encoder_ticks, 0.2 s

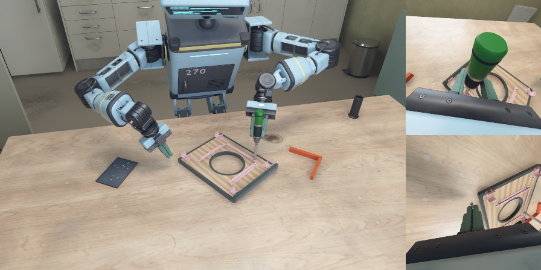R joints 93 55 -64 103 92 -77 15, 520 -230 68, 4 42 -90, -47 81 36, 2. L joints 126 44 -105 124 -149 54 -102, 574 101 157, 75 -35 -56, -42 -91 0, 31. Torso joints 348. Base. Camera 1480 -264 876, -79 14 -60, 18 98 -1
3109,2670,1322,3217,3093,1170,2218,2,3484,2551,858,3454,356,2665,889,31,348,0,0,2048

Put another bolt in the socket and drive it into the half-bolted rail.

3099,2648,1332,3218,3099,1195,2440,0,3485,2551,858,3453,360,2664,888,0,348,0,0,2048
